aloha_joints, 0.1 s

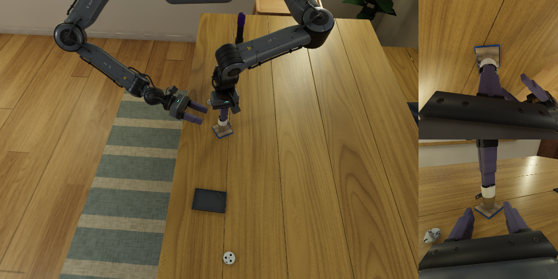R joints 44 46 -107 101 23 12 -143, 386 -8 60, 36 91 -20, 93 -34 14, 60. L joints 73 23 -92 98 -84 -16 -6, 420 74 91, -1 0 -100, 16 -99 0, 0. Torso joints 745. Base. Camera 1116 -11 918, -58 3 -81, 5 100 0
[1.281, 0.394, -1.607, 1.715, -1.461, -0.280, -0.102, 0.00, 0.761, 0.795, -1.866, 1.763, 0.404, 0.213, -2.489, 0.64, 0.745, 0.000, 0.000, 0.000]

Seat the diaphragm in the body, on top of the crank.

[1.277, 0.395, -1.612, 1.713, -1.458, -0.291, -0.101, 0.00, 0.762, 0.796, -1.866, 1.765, 0.403, 0.211, -2.490, 0.64, 0.744, 0.000, 0.000, 0.000]
